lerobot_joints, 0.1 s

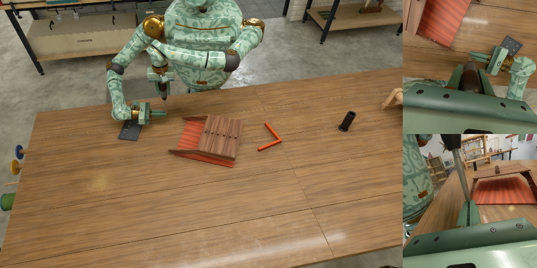R joints 33 48 -37 91 -70 89 -122, 431 -158 74, -17 98 -10, 99 17 0, 3. L joints 107 -15 -80 73 135 -124 -38, 430 -148 222, -1 0 -100, 18 -98 0, 34. Torso joints 233. Base. Camera 1370 120 1068, -64 -6 -77, -10 99 0
{"right_j1.pos": 33.2, "right_j2.pos": 47.6, "right_j3.pos": -36.7, "right_j4.pos": 91.1, "right_j5.pos": -69.7, "right_j6.pos": 88.5, "right_j7.pos": -121.7, "right_grip.pos": 3, "left_j1.pos": 107.4, "left_j2.pos": -14.7, "left_j3.pos": -79.8, "left_j4.pos": 72.8, "left_j5.pos": 135.3, "left_j6.pos": -124.4, "left_j7.pos": -38.4, "left_grip.pos": 31, "t1.pos": 232.9, "forward.pos": 0.0, "left.pos": 0.0, "turn_left.pos": 0.0}

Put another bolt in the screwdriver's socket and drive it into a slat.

{"right_j1.pos": 33.3, "right_j2.pos": 47.6, "right_j3.pos": -36.6, "right_j4.pos": 91.0, "right_j5.pos": -69.4, "right_j6.pos": 88.9, "right_j7.pos": -121.9, "right_grip.pos": 5, "left_j1.pos": 108.0, "left_j2.pos": -15.0, "left_j3.pos": -79.6, "left_j4.pos": 72.5, "left_j5.pos": 135.7, "left_j6.pos": -124.6, "left_j7.pos": -38.4, "left_grip.pos": 0, "t1.pos": 233.0, "forward.pos": 0.0, "left.pos": -0.1, "turn_left.pos": 0.0}
